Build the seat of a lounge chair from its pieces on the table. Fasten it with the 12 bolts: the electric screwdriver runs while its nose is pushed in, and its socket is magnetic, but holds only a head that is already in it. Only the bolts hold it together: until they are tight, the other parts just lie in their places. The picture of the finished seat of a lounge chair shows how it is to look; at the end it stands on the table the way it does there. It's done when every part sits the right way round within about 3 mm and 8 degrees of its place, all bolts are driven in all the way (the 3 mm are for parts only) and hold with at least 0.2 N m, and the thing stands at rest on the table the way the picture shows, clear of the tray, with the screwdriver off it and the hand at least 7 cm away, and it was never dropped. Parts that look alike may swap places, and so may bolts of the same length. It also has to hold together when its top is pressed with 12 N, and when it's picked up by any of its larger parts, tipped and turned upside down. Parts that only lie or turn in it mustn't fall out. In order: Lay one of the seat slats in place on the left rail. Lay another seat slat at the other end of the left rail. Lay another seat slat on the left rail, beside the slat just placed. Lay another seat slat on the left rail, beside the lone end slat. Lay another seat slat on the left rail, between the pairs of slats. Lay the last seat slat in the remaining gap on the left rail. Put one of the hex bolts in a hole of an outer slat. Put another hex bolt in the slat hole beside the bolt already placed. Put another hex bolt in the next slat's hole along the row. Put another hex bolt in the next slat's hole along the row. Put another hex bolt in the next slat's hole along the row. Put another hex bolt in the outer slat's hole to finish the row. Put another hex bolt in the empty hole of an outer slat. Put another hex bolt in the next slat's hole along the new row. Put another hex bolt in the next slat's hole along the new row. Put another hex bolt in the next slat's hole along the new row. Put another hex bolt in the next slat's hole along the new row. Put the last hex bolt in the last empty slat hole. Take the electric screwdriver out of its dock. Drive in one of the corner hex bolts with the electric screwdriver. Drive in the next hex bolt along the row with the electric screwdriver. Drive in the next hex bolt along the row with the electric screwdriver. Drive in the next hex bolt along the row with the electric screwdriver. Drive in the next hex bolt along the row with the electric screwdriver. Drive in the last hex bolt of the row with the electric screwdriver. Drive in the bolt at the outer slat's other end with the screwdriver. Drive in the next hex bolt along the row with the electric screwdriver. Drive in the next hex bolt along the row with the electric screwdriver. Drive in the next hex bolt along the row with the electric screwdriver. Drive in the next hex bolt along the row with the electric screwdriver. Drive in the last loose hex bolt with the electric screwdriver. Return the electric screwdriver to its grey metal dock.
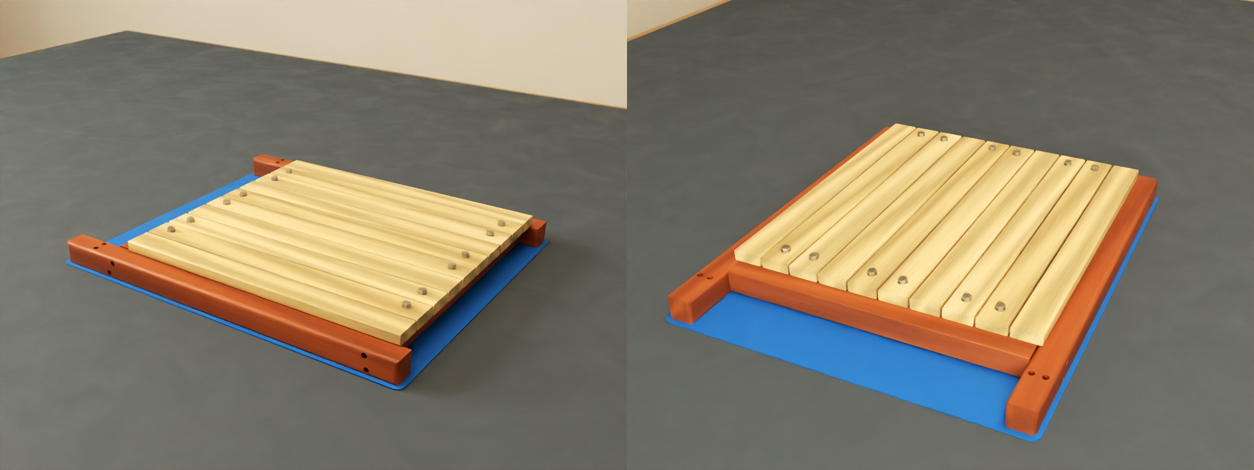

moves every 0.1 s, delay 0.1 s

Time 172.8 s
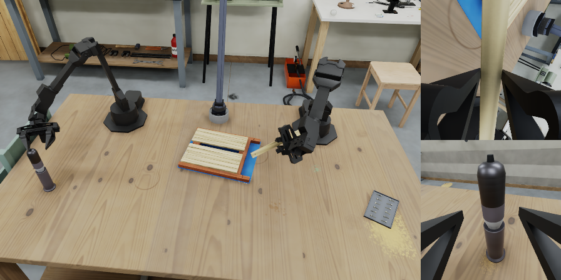C541 R336709471531529409405498468060 L560722497486571569468430564021

L428513499466530497500
L428509503467527501500
L427506507469525503500
L427503513471524506500
L427501519472523508500
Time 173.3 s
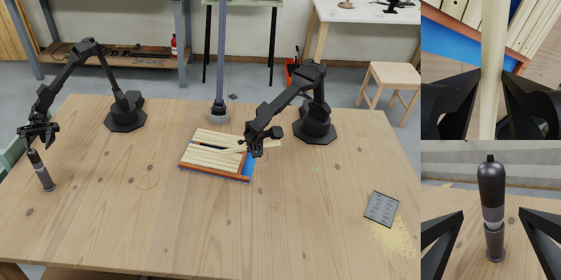C541 R335709471531529409405498468060 L533728500509593535497465594021

L428500524474522510500
L428500528476521512500
L434502530479519512500
L441503530482517512500
L455504525487513510500
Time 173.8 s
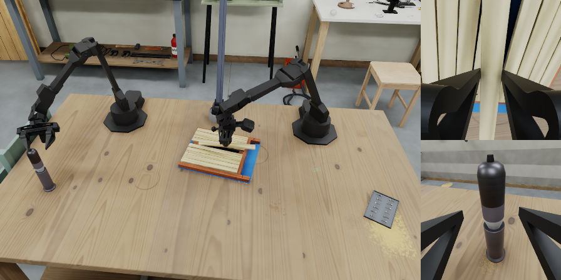C541 R335709471531529409405498468060 L508732511503600504527495596021

L468503519491509508500
L481500510494505506500
hold
hold
L496494500
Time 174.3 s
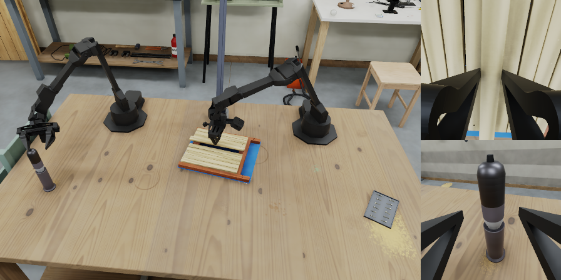C541 R335709471530529409405498468060 L500735515498600496535505594021

L497494501
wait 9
L498490499499500503500
L498485496499500505500
L500486496500500506500
L501489496500500507500
L502494496500500506500
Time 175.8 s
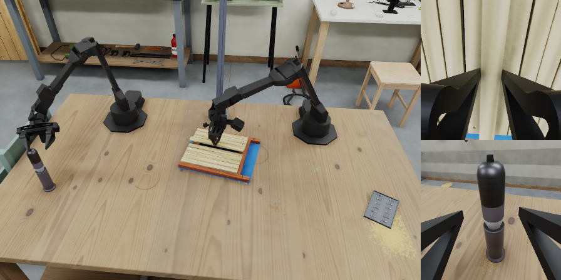C541 R335709471530529409405498468060 L501736515497600496535505594021

L502500497500500504500
L498500499
L494497501
L493495502
L494496502
